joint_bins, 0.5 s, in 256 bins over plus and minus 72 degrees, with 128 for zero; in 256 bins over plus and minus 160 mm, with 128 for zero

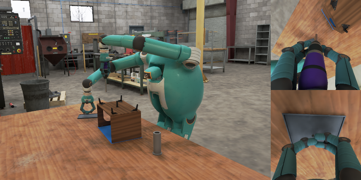R joints 58 62 -64 82 -107 75 -126, 489 -375 782, 2 -9 -100, 93 -36 5, 0, tips 0 -5 128, 12 5 130, -12 4 130. L joints 120 3 -75 52 -72 91 115, 407 -204 1091, 1 -5 -100, 76 64 -2, 21, tips 0 19 144, 12 -20 146, -12 -17 146. Torso joints 485. Base. Camera 1099 1338 1319, -51 -84 -20, -85 52 -3

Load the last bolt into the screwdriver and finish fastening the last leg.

127 140 138 141 144 129 132 0 128 128 128 128 128 128 128 128 128 128 128 128 128 128 128 128 11 128 128 128 128 128 128 128 128 128 128 128 128 128
